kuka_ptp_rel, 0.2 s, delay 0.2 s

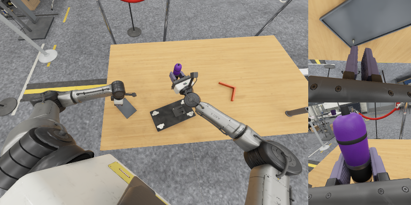R joints 69 18 -96 93 -53 -22 -56, 562 132 1049, 50 86 2, 86 -50 0, 36. L joints 1 60 -29 120 54 -100 169, 287 387 827, -26 14 -96, -77 -63 11, 11. Torso joints 390. Base. Head 34 68. Camera 206 31 1513, 30 20 -93, 56 -83 0

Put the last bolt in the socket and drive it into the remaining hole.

R: PTP_REL {A1 -0.11, A2 -0.12, A3 0.22, A4 -0.23, A5 -0.42, A6 0.42, A7 0.33}
R: GRIP(0.4)
L: PTP_REL {A1 -2.05, A2 -1.94, A3 1.72, A4 -1.70, A5 -2.82, A6 0.26, A7 -1.21}
